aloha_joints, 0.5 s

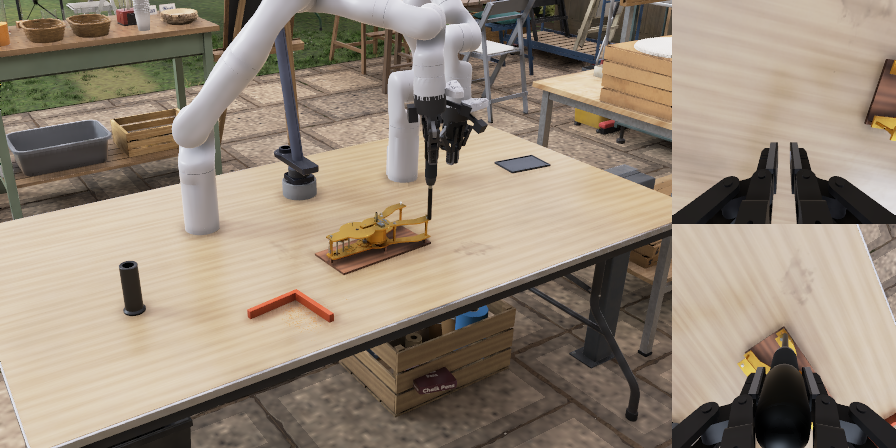R joints 58 40 19 62 -13 76 -161, 453 120 248, 5 6 -100, 86 -50 1, 34. L joints 10 8 2 127 0 44 -19, 338 286 171, 0 0 -100, 20 -98 0, 11. Camera 1775 -952 876, -77 47 -44, 52 85 -1
[0.175, 0.137, 0.030, 2.223, -0.008, 0.776, -0.336, 0.13, 1.011, 0.690, 0.339, 1.080, -0.231, 1.331, -2.802, 0.40]

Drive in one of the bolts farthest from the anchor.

[0.175, 0.138, 0.030, 2.222, -0.008, 0.777, -0.337, 0.13, 1.005, 0.700, 0.333, 1.093, -0.241, 1.323, -2.796, 0.28]
